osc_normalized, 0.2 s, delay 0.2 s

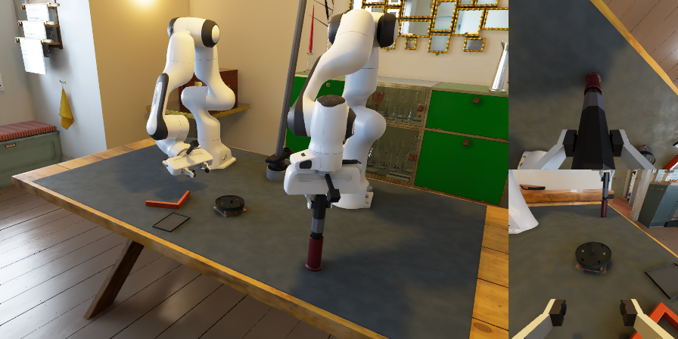R 370 -148 105, 16 93 -34, 99 -17 0, 60. L 544 438 203, 1 -1 -100, 64 -76 1, 36. Camera 1394 772 633, -79 -51 -35, -55 83 3

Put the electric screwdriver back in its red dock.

[0.000, 0.000, 0.000, 0.000, 0.000, 0.000, -0.50, 0.000, 0.003, 0.015, 0.000, 0.000, 0.000, -0.39]
